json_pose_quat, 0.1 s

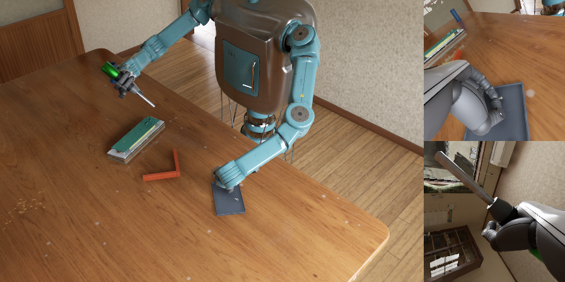R 679 -41 308, 89 42 -18, -15 63 76, 0, tips 35 64 103, 20 38 67, 5 38 67. L 493 290 1, -24 3 -97, 13 99 0, 0, tips 18 -39 105, 19 -51 107, 6 -45 63. Base. Camera 1180 998 1044, -51 -57 -64, -74 67 -1
{"right": {"position": [0.679, -0.041, 0.308], "rotation": [0.504, 0.169, 0.749, 0.396], "gripper": 0.000, "thumb": [0.035, 0.064, 0.103], "index": [0.020, 0.038, 0.067], "middle": [0.005, 0.038, 0.067]}, "left": {"position": [0.493, 0.290, 0.001], "rotation": [0.123, -0.066, -0.990, -0.009], "gripper": 0.000, "thumb": [0.018, -0.039, 0.105], "index": [0.019, -0.051, 0.107], "middle": [0.006, -0.045, 0.063]}, "base": [0.000, 0.000, 0.000]}

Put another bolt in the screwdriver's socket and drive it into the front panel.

{"right": {"position": [0.679, -0.041, 0.310], "rotation": [0.501, 0.172, 0.749, 0.398], "thumb": [0.034, 0.065, 0.102], "index": [0.022, 0.047, 0.057], "middle": [0.005, 0.046, 0.059]}, "left": {"position": [0.493, 0.286, 0.016], "rotation": [0.115, -0.051, -0.992, -0.010], "thumb": [0.018, -0.041, 0.104], "index": [0.020, -0.049, 0.106], "middle": [0.006, -0.044, 0.063]}}
